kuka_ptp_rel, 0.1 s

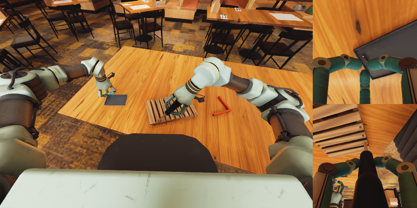R joints 68 39 -66 125 -123 99 80, 392 -67 169, -4 44 -90, -86 44 25, 22, tips 0 -17 146, 20 13 146, -14 7 146. L joints 83 42 -102 72 -124 87 -80, 590 358 42, 6 12 -99, 4 -99 -12, 12, tips 0 14 132, 12 -7 132, -12 -7 132. Torso joints 342. Base. Camera 100 1 607, 58 1 -81, 2 -100 0

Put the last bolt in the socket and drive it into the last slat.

R: PTP_REL {A1 3.64, A2 -2.76, A3 -1.92, A4 -0.41, A5 -0.99, A6 3.50, A7 1.65}
R: GRIP(6.9)
L: GRIP(12.3)
